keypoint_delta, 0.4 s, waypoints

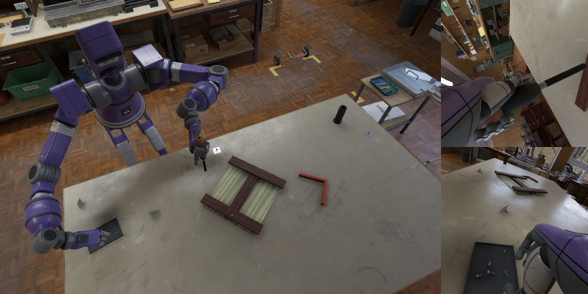R -569 1074 362, -3 97 22, 99 0 13, 27, tips 16 14 113, 17 68 108, 6 43 74, -10 40 66. L -70 808 584, 83 33 -45, 51 -10 86, 0, tips 65 -96 78, 21 -30 74, 5 -26 66, -11 -25 62. Base. Camera 1119, -4 79 61, 100 5 0

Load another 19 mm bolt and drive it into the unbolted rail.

R500500500518500503482500498t501516494i500493500m500500499r500500499 L500499500499501500499501500t499500501i500500496m500497495r500497495
